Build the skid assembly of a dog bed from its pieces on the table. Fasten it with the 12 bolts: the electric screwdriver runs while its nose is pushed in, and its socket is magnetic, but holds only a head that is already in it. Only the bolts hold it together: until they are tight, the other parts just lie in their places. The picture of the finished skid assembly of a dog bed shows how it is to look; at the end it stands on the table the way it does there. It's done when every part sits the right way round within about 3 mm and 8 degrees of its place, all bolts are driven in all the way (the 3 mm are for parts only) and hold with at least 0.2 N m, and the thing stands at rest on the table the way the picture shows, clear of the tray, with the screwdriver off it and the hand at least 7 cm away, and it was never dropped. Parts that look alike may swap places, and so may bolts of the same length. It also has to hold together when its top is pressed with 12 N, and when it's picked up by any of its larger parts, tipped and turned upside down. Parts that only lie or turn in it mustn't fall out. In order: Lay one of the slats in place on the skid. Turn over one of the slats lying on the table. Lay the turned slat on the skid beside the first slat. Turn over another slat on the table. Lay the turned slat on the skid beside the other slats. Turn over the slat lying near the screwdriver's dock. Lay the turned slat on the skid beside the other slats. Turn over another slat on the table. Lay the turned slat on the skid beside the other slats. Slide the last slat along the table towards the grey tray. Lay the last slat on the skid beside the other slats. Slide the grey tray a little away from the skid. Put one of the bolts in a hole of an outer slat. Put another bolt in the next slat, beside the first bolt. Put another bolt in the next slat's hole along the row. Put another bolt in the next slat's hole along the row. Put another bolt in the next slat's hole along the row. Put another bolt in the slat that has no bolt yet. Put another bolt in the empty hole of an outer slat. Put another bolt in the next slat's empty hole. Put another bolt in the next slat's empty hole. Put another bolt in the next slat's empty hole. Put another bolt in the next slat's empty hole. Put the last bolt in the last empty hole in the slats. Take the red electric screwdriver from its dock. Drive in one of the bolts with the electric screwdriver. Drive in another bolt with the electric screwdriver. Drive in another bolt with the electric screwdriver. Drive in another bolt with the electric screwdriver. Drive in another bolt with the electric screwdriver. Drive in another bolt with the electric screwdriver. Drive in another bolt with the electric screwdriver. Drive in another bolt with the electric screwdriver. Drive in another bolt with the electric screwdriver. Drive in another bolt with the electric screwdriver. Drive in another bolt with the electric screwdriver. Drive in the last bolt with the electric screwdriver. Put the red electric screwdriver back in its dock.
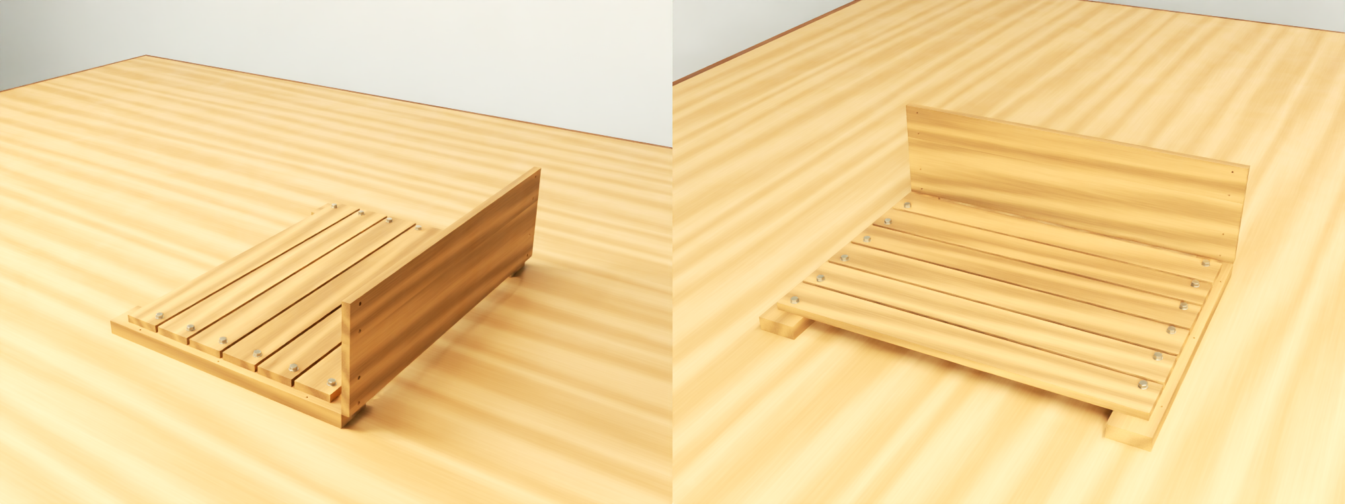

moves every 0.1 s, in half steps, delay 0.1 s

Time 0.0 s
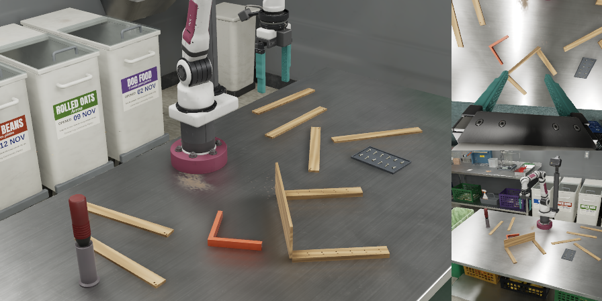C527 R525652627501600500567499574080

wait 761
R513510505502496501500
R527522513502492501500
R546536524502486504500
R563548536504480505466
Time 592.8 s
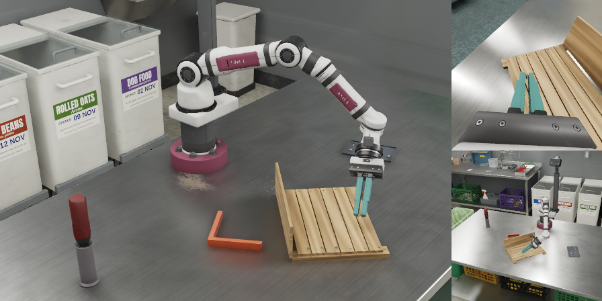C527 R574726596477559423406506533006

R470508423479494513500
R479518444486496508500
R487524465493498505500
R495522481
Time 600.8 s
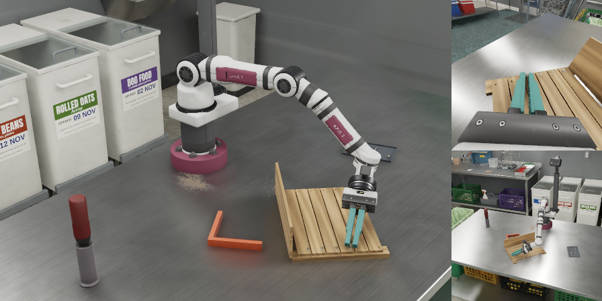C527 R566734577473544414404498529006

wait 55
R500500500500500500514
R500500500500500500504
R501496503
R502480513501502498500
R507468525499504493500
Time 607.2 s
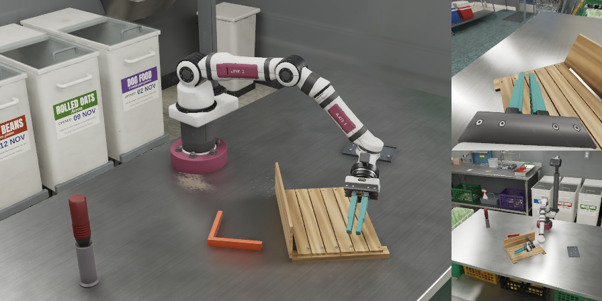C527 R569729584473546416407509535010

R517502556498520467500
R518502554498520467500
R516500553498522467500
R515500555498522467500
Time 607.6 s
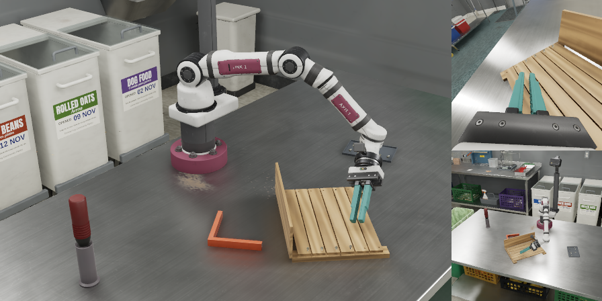C527 R573729596473551418417531547010

R515500555498522467500
R514500552499522469500
R514502552499524469500
R514502552497524469500
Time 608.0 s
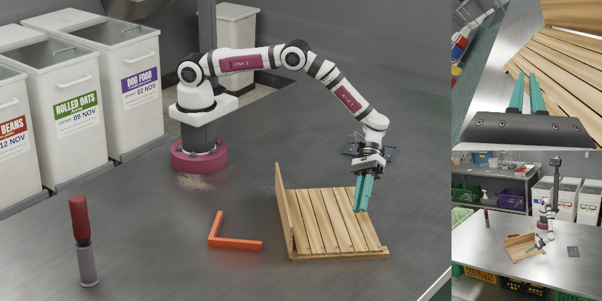C527 R577729607473556421435550558010

R514500552497524469500
R513500554499524469500
R513500554499524469500
R513502554499524469500
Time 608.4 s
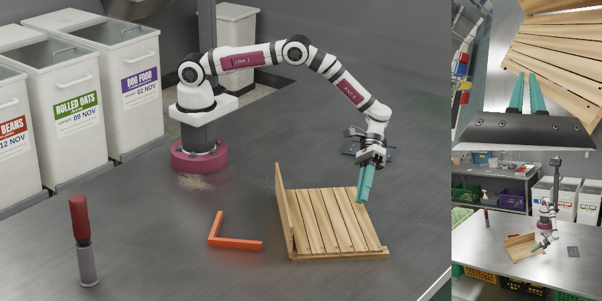C527 R580729618473560425460564566010

R514502552499524469500
R517500551500524472500
R517500551500526472500
R514500552501526470500
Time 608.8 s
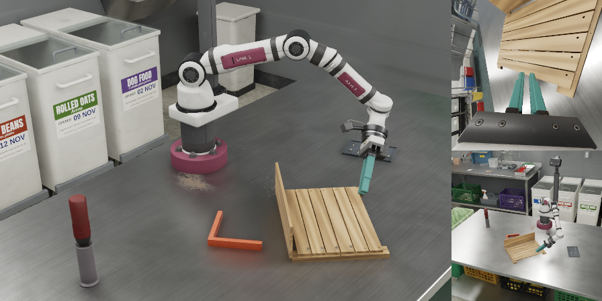C527 R583729629474565428486571569010

R514500552501526470500
R514500552500526472500
R514500552500528472500
R514500552500528472500
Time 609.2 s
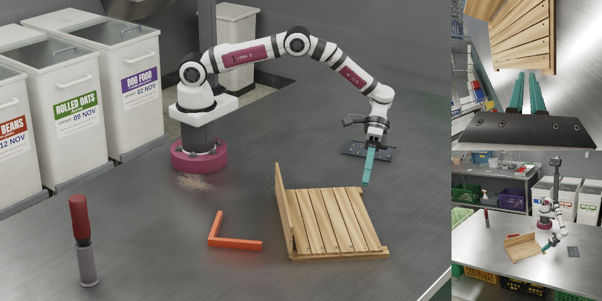C527 R587728640475570433514571569010

R515500550501528473500
R515502550501528473500
R514502552501528473500
R514502552503528474500
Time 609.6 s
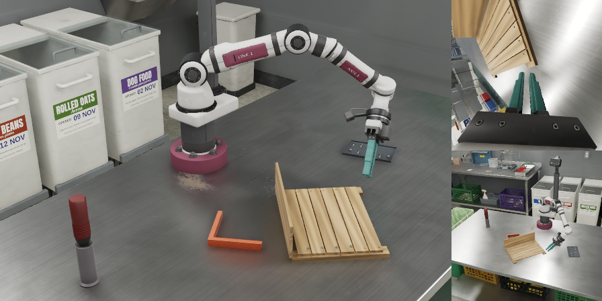C527 R590728651476574438542566562010

R516502553503528474500
R516502553503530474500
R514502552502530476500
R516502553504530477500
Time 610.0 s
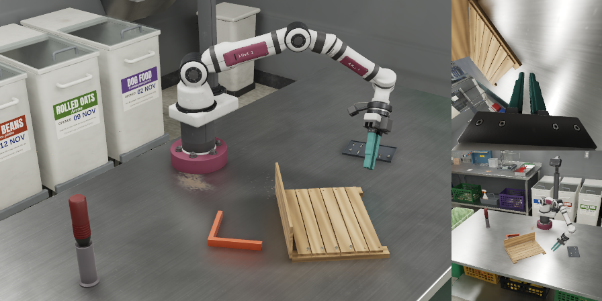C527 R593728662478579443566555552010

R517502551504530477500
R516500553504532477500
R514500552506532478500
R514500552506532478500
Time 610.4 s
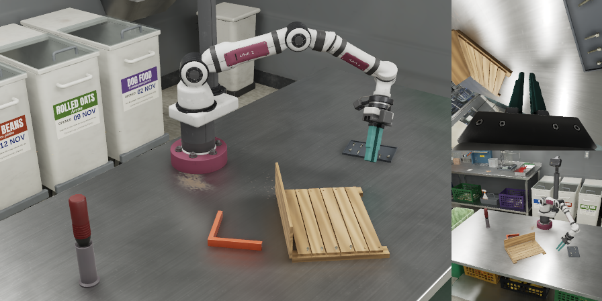C527 R597728673480584449584542535010

R516502553506532478500
R516502553507532479500
R516500553506532481500
R516500553506532481500
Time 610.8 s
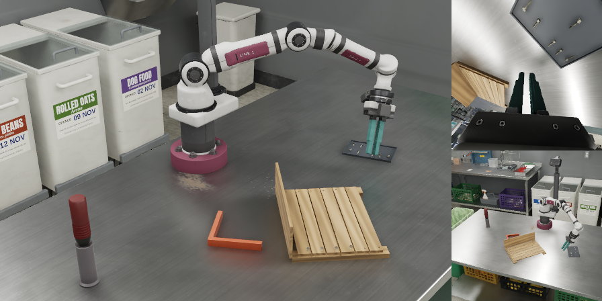C527 R600729684482589457595526515010

R516500553508532482500
R516502553510534483500
R516502553510534483500
R518500554510534483500
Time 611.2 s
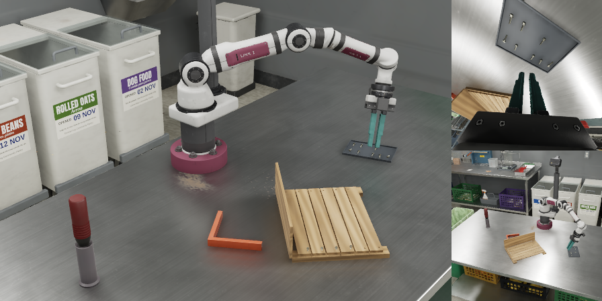C527 R603728695484593466599514492010

R518498554509534484500
R516498553511534485500
R515500550510532487500
R516502541509526489500
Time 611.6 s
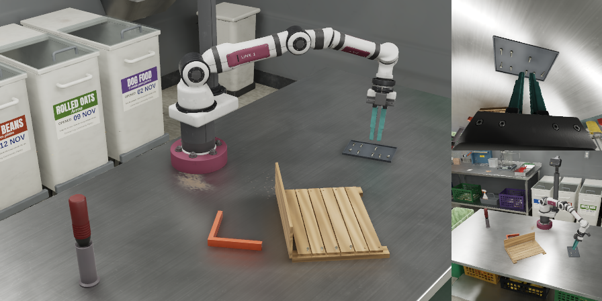C527 R606728706488596475595504468010

R510516522507514492500
R506522506503506495500
R503516499
hold
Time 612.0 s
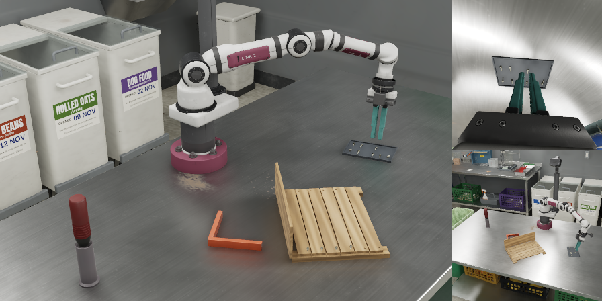C527 R608730711490598480590500457010

hold
hold
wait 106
R501506498
R500514496
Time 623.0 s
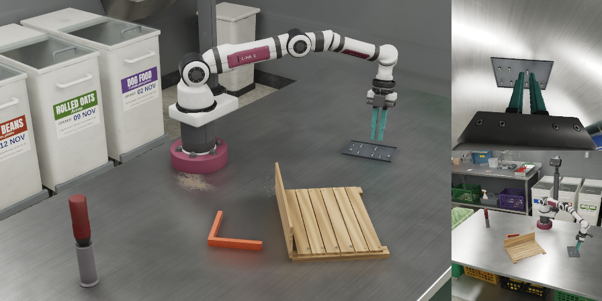C527 R608732711491598481590500456010

R498522495
R498528495
R498526495
R500520496500500500490
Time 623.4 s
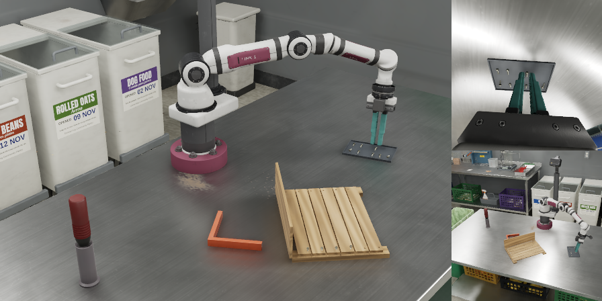C527 R608736710491598481590500456010

R501510498
R500504500
hold
hold
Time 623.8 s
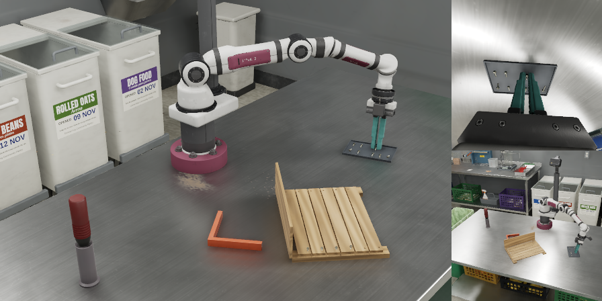C527 R608738710491598481590500456006

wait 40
R500500500
R501486498
R498470495499496502500
R496470479495486504500
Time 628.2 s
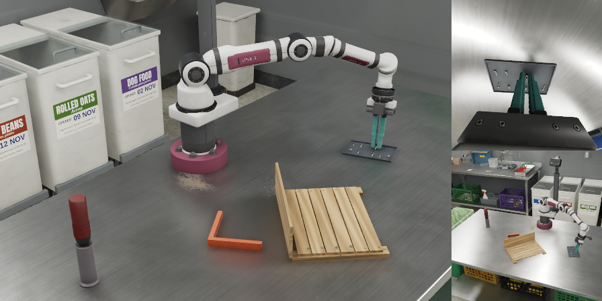C527 R608736709491598480590500457006

R491484463492476507500
R491492451490470510500
R488496447489466515500
R487496446489464515500
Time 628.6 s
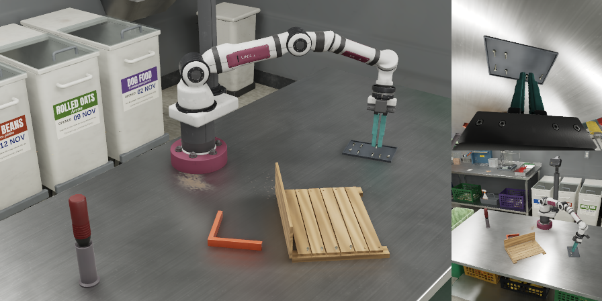C527 R606733701490596474596503473006

R487496446489466515500
R487496446489466515500
R487498449490466517500
R487496449490466517500
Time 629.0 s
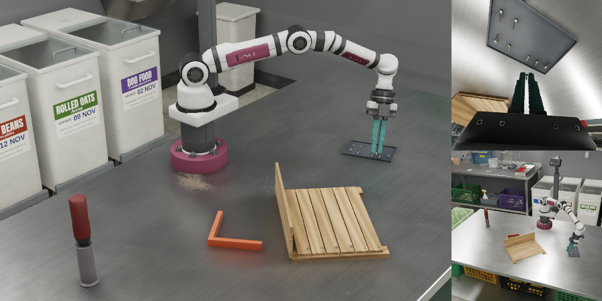C527 R604732690488593464599513498006

R487496449490466517500
R487496449492466518500
R487496449491468520500
R486494448491468520500
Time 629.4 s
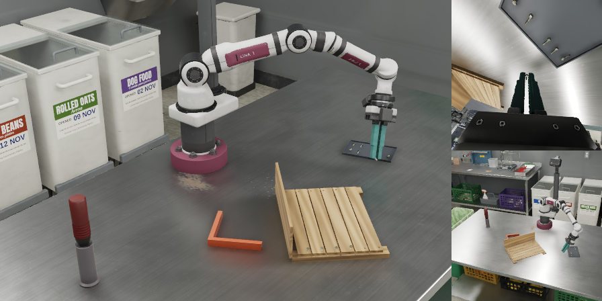C527 R602732680486589456594526522006

R486496448493468521500
R487496449493468521500
R487496449492468523500
R489494450493468524500
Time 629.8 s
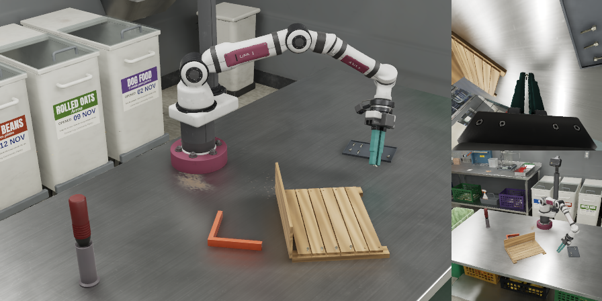C527 R599731669484584448582541541006

R488496452493470524500
R486496451493470524500
R487494449495470525500
R489494450495472525500
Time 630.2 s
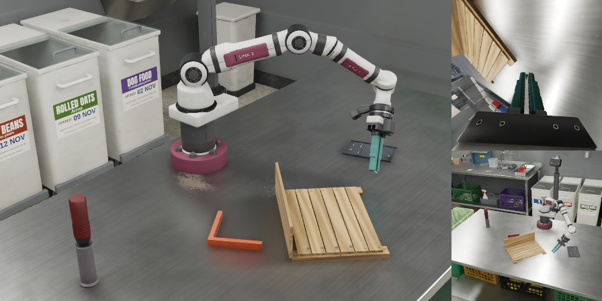C527 R597730660483579441565554554006

R489496450495472525500
R486496451495472525500
R486496451494472527500
R489496450496472528500
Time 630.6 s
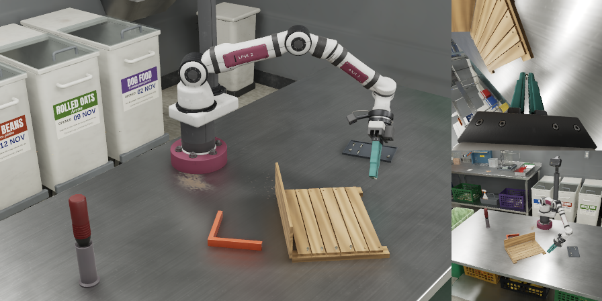C527 R594729648482574435538566564006

R489496450496472528500
R489496450496472528500
R488494452496474528500
R488494452497474530500
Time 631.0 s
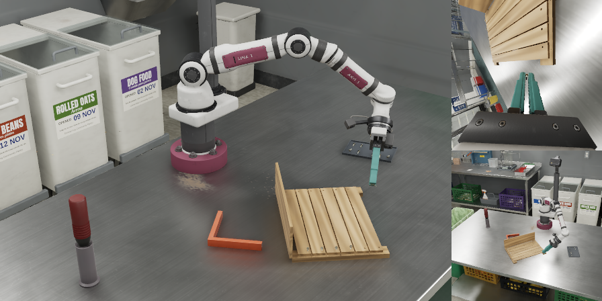C527 R591729638481568430510573568006

R487496449497474530500
R489496450497476530500
R489496450498476529500
R488496452498476529500
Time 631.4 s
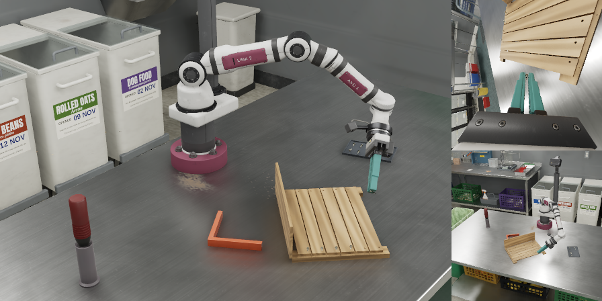C527 R589728628480563425482573566006

R486496451497476530500
R488496452497476533500
R489496450498478531500
R489496450498478531500
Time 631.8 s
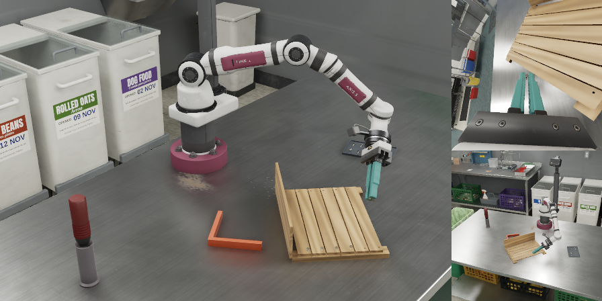C527 R586727617480558421455566560006

R487496449498478531500
R489496450497478533500
R489496450497478533500
R489494450497480533500
